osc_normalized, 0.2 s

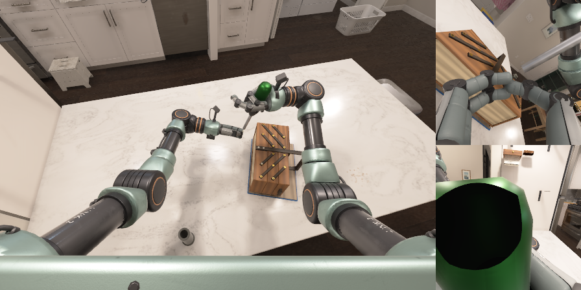R 532 -45 410, -19 98 10, 98 17 13, 0, tips 0 6 137, 12 -31 60, -12 -31 61. L 558 -94 215, -12 -98 -16, -68 -4 73, 0, tips 0 5 129, 12 -4 130, -12 -3 130. Base. Head 0 56. Camera 127 -1 785, 56 0 -83, 0 -100 0

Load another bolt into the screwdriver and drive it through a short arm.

[0.000, 0.000, 0.000, 0.000, 0.000, 0.000, 1.00, 0.000, 0.000, 0.000, 0.000, 0.000, 0.000, 0.000, 0.000, 0.000, -0.001, 0.002, 0.009, 0.000, 0.000, 0.000, 1.00, 0.000, 0.005, 0.006, 0.000, 0.000, 0.000, 0.000, 0.000, 0.000, 0.000, 0.000, 0.000, 0.000, 0.000]
